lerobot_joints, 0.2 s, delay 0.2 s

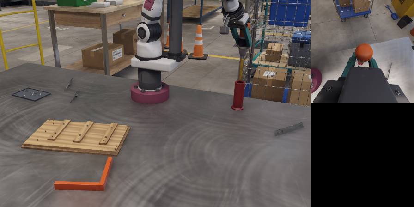R joints -72 12 109 20 78 -132, -36 377 1030, -59 19 -79, 31 95 0, 34. Camera 1176 582 1318, -82 -39 -41, -42 91 -1
{"j1.pos": -72.1, "j2.pos": 11.7, "j3.pos": 108.6, "j4.pos": 19.9, "j5.pos": 78.5, "j6.pos": -131.8, "grip.pos": 43}

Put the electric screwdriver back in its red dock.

{"j1.pos": -71.9, "j2.pos": 12.7, "j3.pos": 110.0, "j4.pos": 21.3, "j5.pos": 76.5, "j6.pos": -133.0, "grip.pos": 0}
